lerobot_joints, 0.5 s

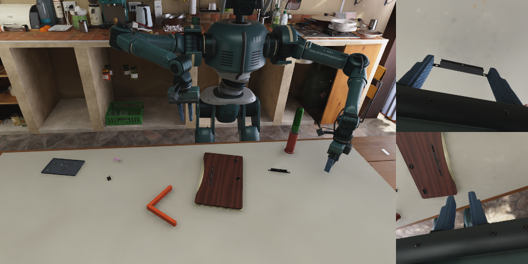R joints 122 64 -121 120 -76 77 62, 386 -260 1020, 0 10 -100, -20 -97 -10, 23. L joints 79 59 -108 89 -96 63 -106, 457 358 813, 0 -1 -100, -66 75 -1, 93. Torso joints 422. Base. Camera 1274 -316 1543, -83 10 -55, 10 99 2
{"right_j1.pos": 121.8, "right_j2.pos": 63.9, "right_j3.pos": -121.4, "right_j4.pos": 119.7, "right_j5.pos": -75.9, "right_j6.pos": 77.4, "right_j7.pos": 62.3, "right_grip.pos": 21, "left_j1.pos": 79.2, "left_j2.pos": 59.2, "left_j3.pos": -107.7, "left_j4.pos": 89.4, "left_j5.pos": -95.6, "left_j6.pos": 62.7, "left_j7.pos": -106.0, "left_grip.pos": 84, "t1.pos": 422.0, "forward.pos": 0.0, "left.pos": 0.0, "turn_left.pos": 0.0}

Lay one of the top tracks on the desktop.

{"right_j1.pos": 108.7, "right_j2.pos": 50.8, "right_j3.pos": -116.5, "right_j4.pos": 109.1, "right_j5.pos": -68.6, "right_j6.pos": 59.1, "right_j7.pos": 54.9, "right_grip.pos": 21, "left_j1.pos": 78.8, "left_j2.pos": 57.0, "left_j3.pos": -101.6, "left_j4.pos": 93.9, "left_j5.pos": -85.8, "left_j6.pos": 61.3, "left_j7.pos": -92.1, "left_grip.pos": 79, "t1.pos": 422.7, "forward.pos": 0.2, "left.pos": 0.0, "turn_left.pos": 0.0}
